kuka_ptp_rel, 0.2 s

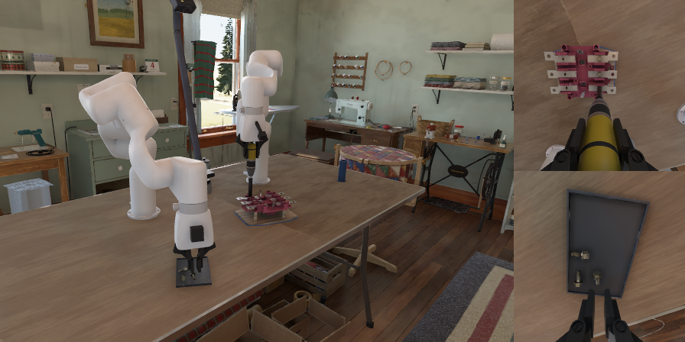R joints 120 -34 -133 115 -39 42 -141, 577 -473 818, 8 -4 -100, 46 89 0, 12. L joints 37 -7 14 120 2 68 27, 333 -10 1017, -1 1 -100, -38 -92 0, 36. Camera 1310 -1024 1345, -66 70 -28, 72 69 3

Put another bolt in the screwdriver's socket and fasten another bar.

R: PTP_REL {A1 0.17, A2 -0.46, A3 -0.09, A4 -0.40, A5 -0.16, A6 0.56, A7 -0.52}
L: PTP_REL {A1 0.00, A2 -0.05, A3 0.01, A4 -0.27, A5 0.01, A6 0.31, A7 0.01}
L: GRIP(20.2)
